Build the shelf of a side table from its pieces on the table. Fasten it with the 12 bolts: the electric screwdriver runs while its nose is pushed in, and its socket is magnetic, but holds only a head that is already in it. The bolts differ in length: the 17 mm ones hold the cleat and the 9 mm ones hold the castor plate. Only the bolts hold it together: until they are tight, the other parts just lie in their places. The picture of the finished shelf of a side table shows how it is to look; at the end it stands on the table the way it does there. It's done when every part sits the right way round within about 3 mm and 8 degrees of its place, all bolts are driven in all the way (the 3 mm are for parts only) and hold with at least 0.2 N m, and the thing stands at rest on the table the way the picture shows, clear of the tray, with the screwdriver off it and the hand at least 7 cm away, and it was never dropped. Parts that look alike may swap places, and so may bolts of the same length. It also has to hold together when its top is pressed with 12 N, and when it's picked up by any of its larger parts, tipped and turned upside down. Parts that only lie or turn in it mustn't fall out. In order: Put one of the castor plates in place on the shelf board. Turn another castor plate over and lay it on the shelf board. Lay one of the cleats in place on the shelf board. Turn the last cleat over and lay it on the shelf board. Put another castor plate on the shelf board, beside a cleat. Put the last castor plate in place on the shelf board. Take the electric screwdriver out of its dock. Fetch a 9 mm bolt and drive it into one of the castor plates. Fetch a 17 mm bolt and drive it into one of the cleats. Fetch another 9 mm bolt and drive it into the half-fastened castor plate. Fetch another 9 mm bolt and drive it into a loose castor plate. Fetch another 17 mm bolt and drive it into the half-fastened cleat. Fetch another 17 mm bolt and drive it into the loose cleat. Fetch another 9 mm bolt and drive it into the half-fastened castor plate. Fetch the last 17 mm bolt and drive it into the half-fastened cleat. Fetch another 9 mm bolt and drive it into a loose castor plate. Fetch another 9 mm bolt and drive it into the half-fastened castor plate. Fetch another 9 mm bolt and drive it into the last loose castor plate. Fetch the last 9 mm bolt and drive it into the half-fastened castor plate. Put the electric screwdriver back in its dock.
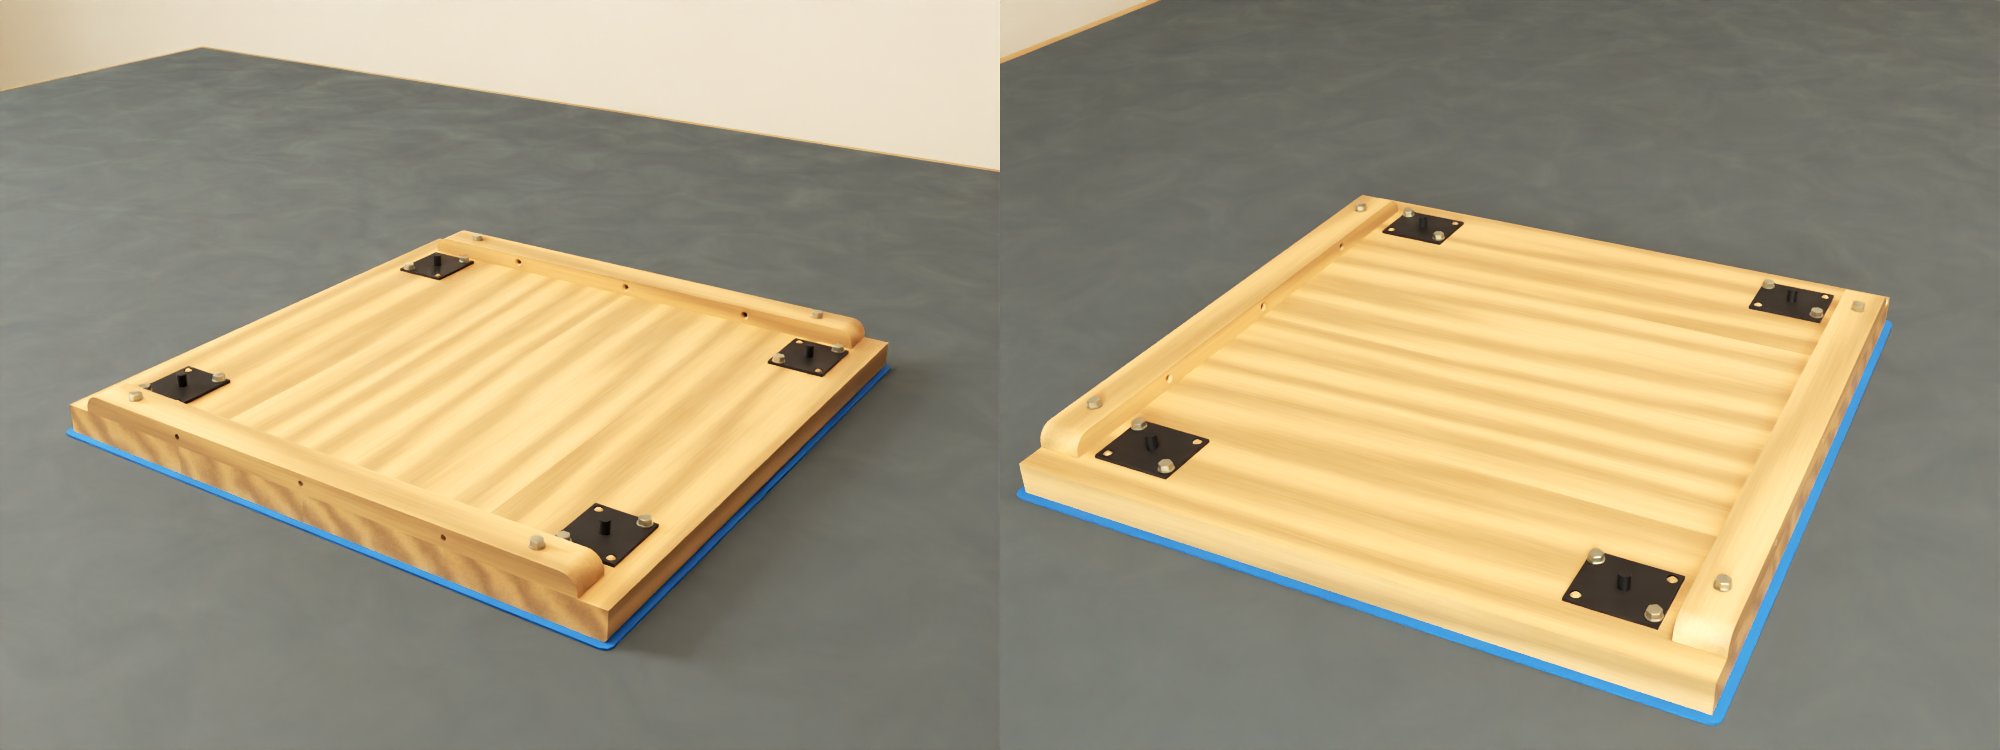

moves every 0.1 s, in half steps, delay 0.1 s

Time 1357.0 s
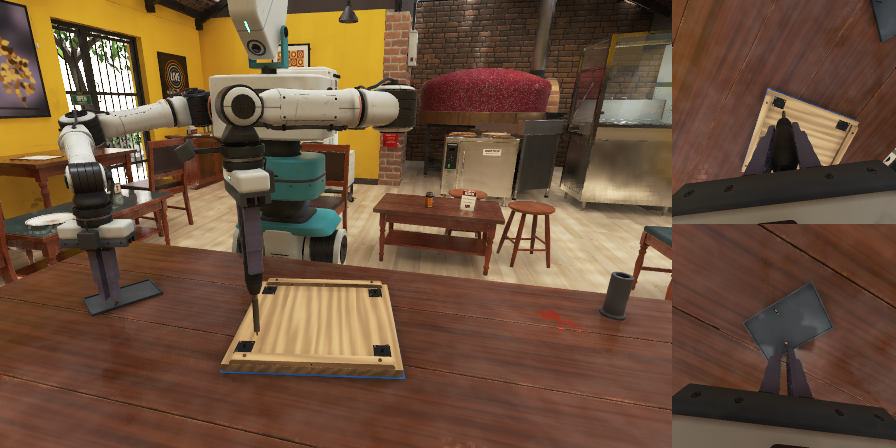C518 R371602438500600501600500509010e334516496 L459568402498600503457497590030e524501438

R499510516 L491504494
R499512518500502500500 L491506494
R499512518 L493506495
R501510514 L498506498
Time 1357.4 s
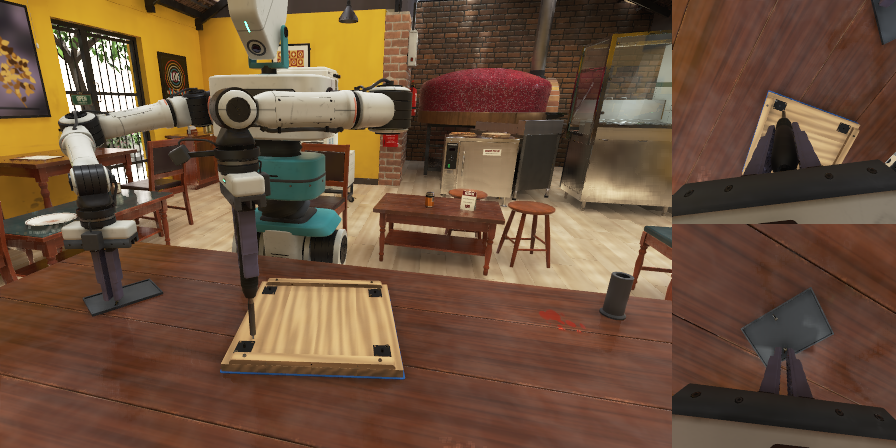C518 R371604441500600501600500509010e333517498 L457569401498600503457496590030e521501437

R501510508 L500504500
R501510504 L500502500
R500508500 L498502500
R500506500 L500502502
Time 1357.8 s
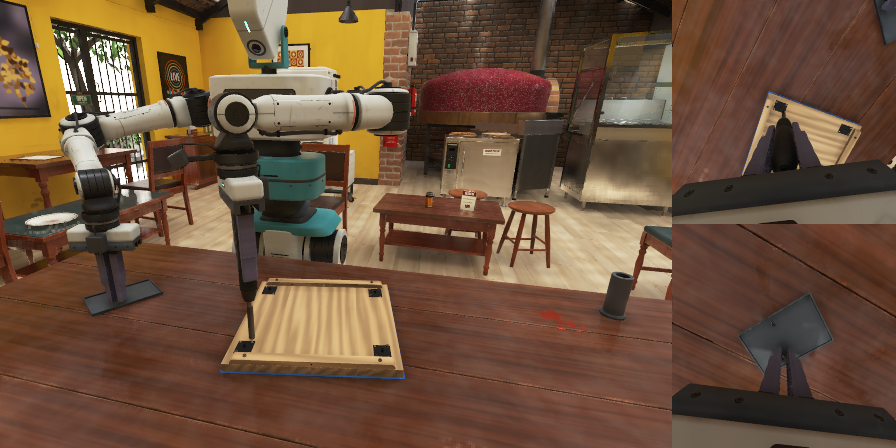C518 R371606443499600501600500509010e332518499 L457571400498600503457497590030e521502437

L500502502
R500500500500500498497 L500500500
hold
hold
